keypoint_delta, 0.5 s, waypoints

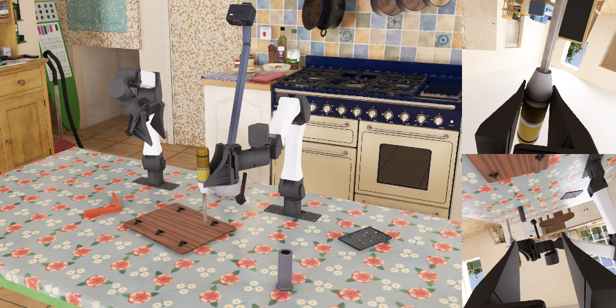R -252 549 1788, 70 57 -42, 57 -11 81, 62. L -78 582 1480, -92 5 -39, 39 0 -92, 36. Camera 1600, 0 32 95, 100 1 0

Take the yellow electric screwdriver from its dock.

R502487508515474490506493509 L438503561462500586500501575
